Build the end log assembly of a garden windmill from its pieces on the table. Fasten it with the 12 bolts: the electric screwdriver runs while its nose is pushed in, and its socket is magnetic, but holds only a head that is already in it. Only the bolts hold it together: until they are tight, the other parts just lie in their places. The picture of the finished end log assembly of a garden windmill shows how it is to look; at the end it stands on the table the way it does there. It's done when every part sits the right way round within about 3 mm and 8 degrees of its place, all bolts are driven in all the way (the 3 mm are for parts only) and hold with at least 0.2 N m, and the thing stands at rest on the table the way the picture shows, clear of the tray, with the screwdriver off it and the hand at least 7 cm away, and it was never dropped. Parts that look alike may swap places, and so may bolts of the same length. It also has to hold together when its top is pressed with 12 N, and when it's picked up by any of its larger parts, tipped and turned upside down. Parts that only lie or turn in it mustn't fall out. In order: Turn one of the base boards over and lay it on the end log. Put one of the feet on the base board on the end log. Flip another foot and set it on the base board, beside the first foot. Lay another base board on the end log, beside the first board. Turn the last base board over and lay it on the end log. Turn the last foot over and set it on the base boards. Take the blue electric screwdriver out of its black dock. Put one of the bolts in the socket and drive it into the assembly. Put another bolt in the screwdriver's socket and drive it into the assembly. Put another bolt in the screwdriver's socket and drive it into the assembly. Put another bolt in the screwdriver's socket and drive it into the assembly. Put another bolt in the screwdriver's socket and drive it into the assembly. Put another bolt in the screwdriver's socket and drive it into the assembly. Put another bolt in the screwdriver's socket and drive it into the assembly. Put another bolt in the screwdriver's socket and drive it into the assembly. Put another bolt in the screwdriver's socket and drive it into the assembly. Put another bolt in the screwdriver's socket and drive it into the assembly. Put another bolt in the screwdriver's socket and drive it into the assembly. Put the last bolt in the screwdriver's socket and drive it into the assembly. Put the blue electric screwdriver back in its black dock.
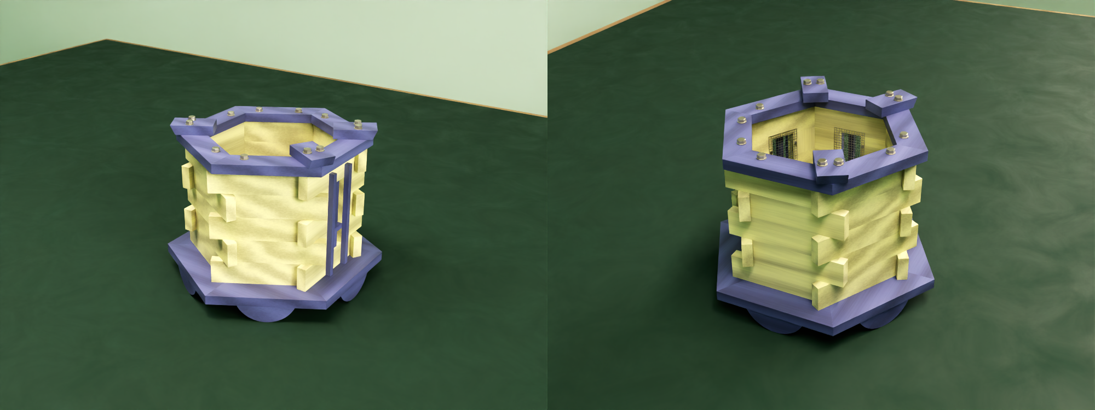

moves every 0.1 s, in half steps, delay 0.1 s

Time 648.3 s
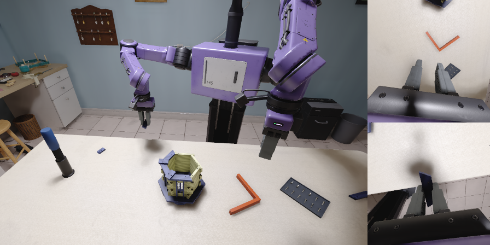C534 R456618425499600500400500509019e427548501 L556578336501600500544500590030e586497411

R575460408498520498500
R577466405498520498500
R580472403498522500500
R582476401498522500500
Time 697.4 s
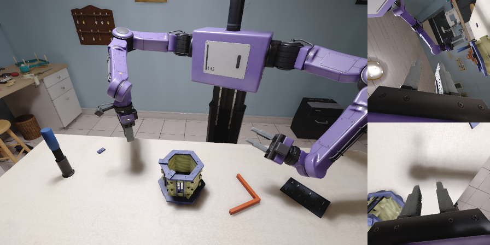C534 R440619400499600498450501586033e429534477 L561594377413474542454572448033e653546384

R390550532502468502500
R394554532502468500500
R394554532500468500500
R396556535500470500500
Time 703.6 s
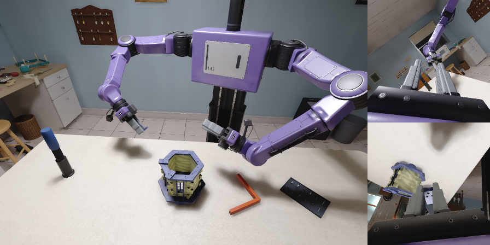C534 R458618411564570468511533594020e426545504 L520595394415469543509572569033e623550371

R608436498517530444500e503508523 L436500533557520472500
R604440498517526444500 L437502531557520474500
R595446498518522448500 L435504529557520474500e441518499
R583452498515518452500 L437502527557520474500
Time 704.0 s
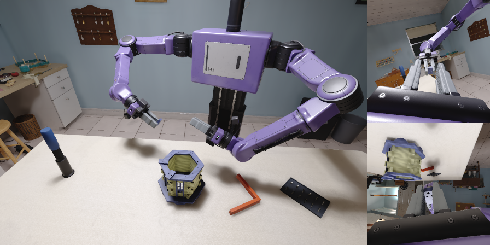C534 R475608411577551462535516592020e427546508 L509595399416468543527543586033e614552370

R567462500514514462500 L441500527552520476500
R547472499510510471500 L449500527548518477500
R529480498507506483500 L460498524537514481500
L471500518526510486500
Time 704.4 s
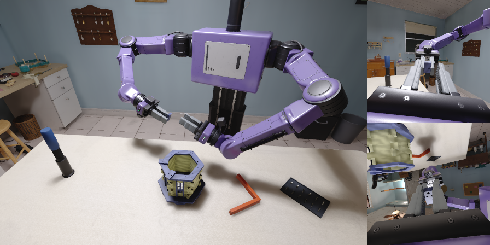C534 R486601411583537459544500590020e427547508 L499596404416466543541511590033e605555370

R506496499 L482500511517506493500
hold
L498500502
hold
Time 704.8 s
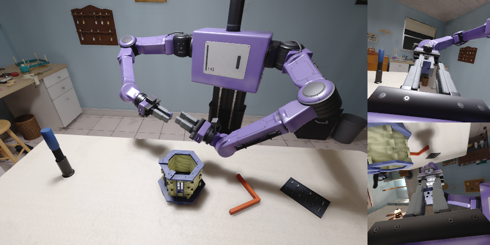C534 R487600410584535459545498590020e427547508 L496596406416466542545500589033e601556371

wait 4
L498498502
L491498505
L481496507
L470492512
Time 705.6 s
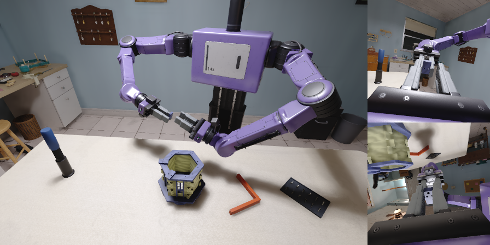C534 R487600410584535459544499590020e427547508 L495595406416466542545500589033e601556371

L464490513502500500500
L466490513
L472492510
L483494507
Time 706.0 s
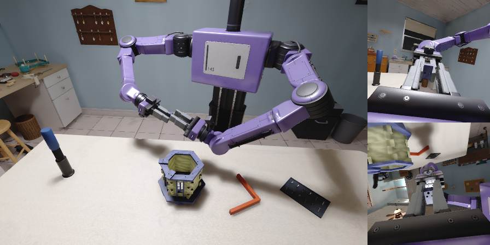C534 R487601410584535459544499590020e427547508 L490594408416465542545500589033e597557371

hold
hold
hold
L500500500500500498467
hold
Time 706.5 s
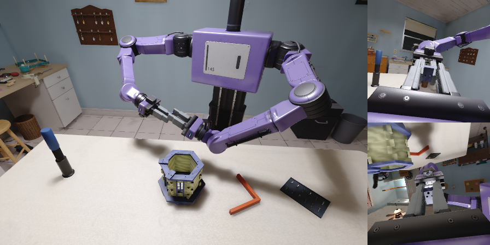C534 R487600410584535459544499590020e427547508 L488594408416465542545500589033e596558372

hold
L500500498500500500500
hold
hold
R502500502500500500500
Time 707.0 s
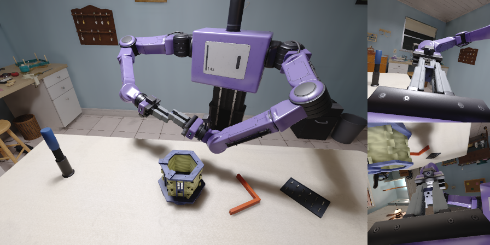C534 R487601410584535459545498589020e427547508 L488594409416466542545499589019e596557372

hold
hold
hold
R502500502500500500514
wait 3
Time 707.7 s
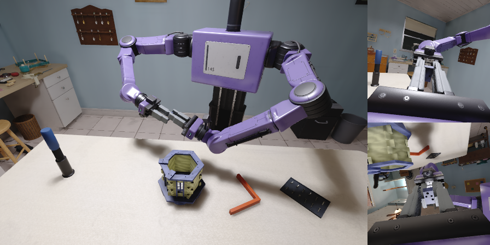C534 R488601411584535458545498589034e427547508 L488594408416466542545499589019e596557372

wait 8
R498498500
R493496503 L502500498
R485492506 L506502499
R474486512 L511502496498500502500
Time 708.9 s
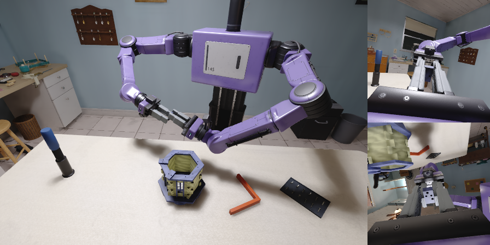C534 R487600411584535458545498589034e427547509 L488594408416466542545499589019e596557372

R465482517 L511502496491498503500
R460482520 L511502494481492507500
R463486519 L507498491468488511500e505486497
R472490514 L508498489455484517500
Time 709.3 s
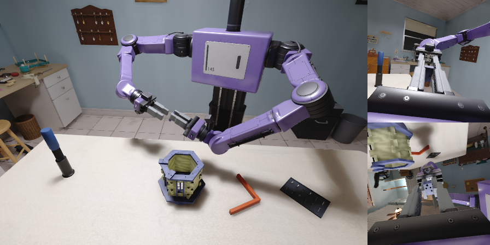C534 R481598413584536458545499589034e428546513 L490594407416466542543506590019e597557371

R483492507 L506494487446480520500
L506496487440480521500
R498498502 L506496485436478523500
L506498485434480522500e507474495
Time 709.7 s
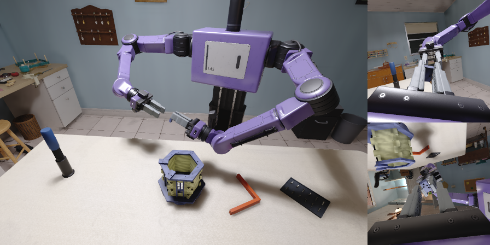C534 R478596415584535458545498589034e428545515 L491593405415470543531537588019e599554371

L504500484434480520500
L502500484434482520500
L502500484433484518500
L502502484431486518500
